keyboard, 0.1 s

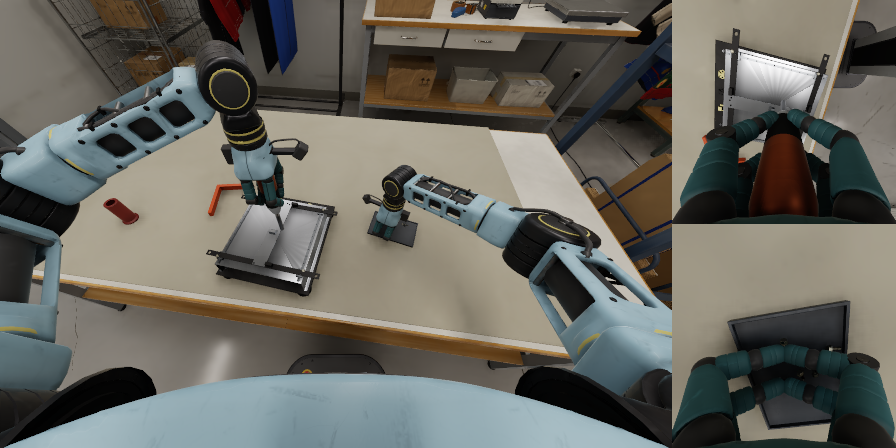R 163 622 406, 1 100 0, 50 0 87, 0, tips 19 -5 107, 19 5 107, -19 6 108, -19 -6 108. L -135 349 308, 1 100 -2, 0 -2 -100, 8, tips 21 11 129, 19 -13 130, -19 -3 129, -19 6 130. Base. Head 0 55. Camera 616, 0 82 57, 100 0 0

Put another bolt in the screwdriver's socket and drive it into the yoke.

R> r1 L> x8
